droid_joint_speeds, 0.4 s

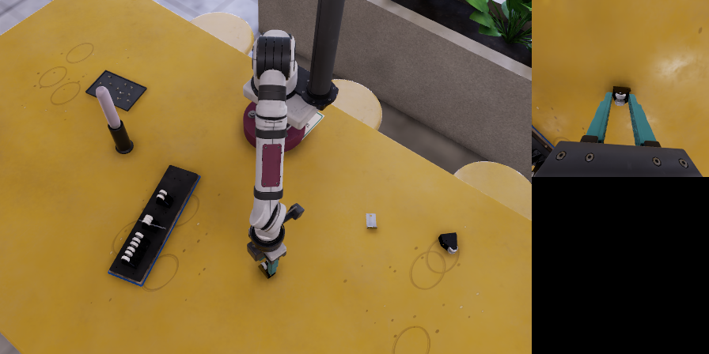R joints -35 42 101 -11 43 39, 338 238 805, -1 -1 -100, 26 97 -1, 30. Camera 673 495 1875, -41 -32 -85, -62 79 0

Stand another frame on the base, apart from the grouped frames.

[0.01, 0.00, 0.00, 0.03, 0.00, -0.04, 1.00]
